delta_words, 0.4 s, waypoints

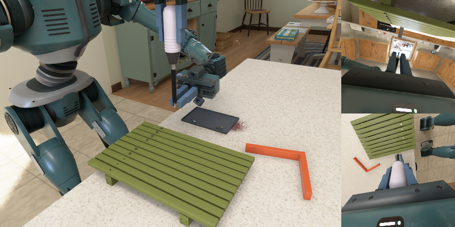R -2 113 541, 0 100 0, -82 0 57, 33. L 5 272 553, -56 12 -82, 82 0 -57, 12. Base. Camera 394, -2 48 88, 100 4 0

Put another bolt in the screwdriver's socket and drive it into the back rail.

R left 10 down 2 near 6 tipright 1 close 33 L right 14 down 8 away 23 cw 2 tipright 12 open 4 B500500500
